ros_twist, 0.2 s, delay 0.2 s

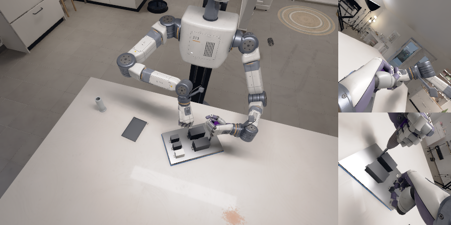R 499 9 889, -4 -24 -97, 74 64 -19, 4, tips 18 33 107, 18 61 108, 6 43 74, -10 40 66, -21 39 59. L 496 112 998, -48 -87 1, -87 48 -15, 0, tips 36 -65 102, 20 -37 70, 5 -35 70, -9 -29 68, -21 -28 67. Base. Camera 1045 81 1784, -54 -16 -83, -30 95 2

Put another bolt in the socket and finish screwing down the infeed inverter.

right_twist: {linear: {x: 0.000, y: 0.000, z: 0.000}, angular: {x: 0.00, y: 0.00, z: 0.00}}
right_gripper: {position: 0.004}
right_thumb: {thumb_x: 0.000, thumb_y: 0.000, thumb_z: 0.000}
right_index: {index_x: 0.000, index_y: 0.000, index_z: 0.000}
right_middle: {middle_x: 0.000, middle_y: 0.000, middle_z: 0.000}
right_ring: {ring_x: 0.000, ring_y: 0.000, ring_z: 0.000}
right_little: {little_x: 0.000, little_y: 0.000, little_z: 0.000}
left_twist: {linear: {x: -0.003, y: -0.001, z: -0.010}, angular: {x: 0.00, y: 0.00, z: 0.00}}
left_gripper: {position: 0.000}
left_thumb: {thumb_x: 0.000, thumb_y: 0.000, thumb_z: 0.000}
left_index: {index_x: -0.001, index_y: 0.000, index_z: 0.005}
left_middle: {middle_x: 0.000, middle_y: 0.000, middle_z: 0.000}
left_ring: {ring_x: 0.000, ring_y: 0.000, ring_z: 0.000}
left_little: {little_x: 0.000, little_y: 0.000, little_z: 0.000}
cmd_vel: {linear: {x: 0.000, y: 0.000}, angular: {z: 0.00}}
